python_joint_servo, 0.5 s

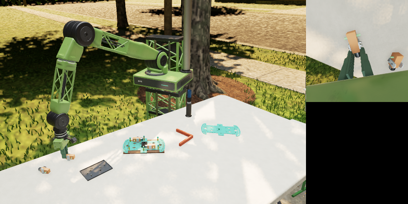R joints 9 63 97 1 21 56, 888 -135 783, 0 0 -100, 91 41 0, 17. Torso joints 786. Base. Camera 1662 894 1641, -79 -46 -41, -49 87 -2
arm.servo_j([0.162, 1.097, 1.687, 0.011, 0.365, 0.982])
arm.gripper.move(0.017)
torso.move(0.786)
base.move(0.000, 0.000, 0.000)

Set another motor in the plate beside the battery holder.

arm.servo_j([0.129, 1.030, 1.720, 0.014, 0.404, 1.035])
arm.gripper.move(0.008)
